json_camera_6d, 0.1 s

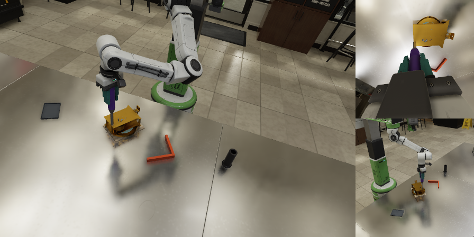R -276 -82 917, -17 72 68, 62 -45 64, 30. Base. Camera 846, 17 -72 -68
{"arm": {"position": [-0.276, -0.082, 0.917], "rotation": [-0.763, -0.530, 0.372, 0.624, -0.452, 0.637], "gripper": 0.030}, "base": [0.000, 0.000, 0.000]}

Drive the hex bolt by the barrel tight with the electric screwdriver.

{"arm": {"position": [-0.275, -0.078, 0.920], "rotation": [-0.765, -0.522, 0.376, 0.622, -0.451, 0.639], "gripper": 0.000}, "base": [0.000, 0.000, 0.000]}
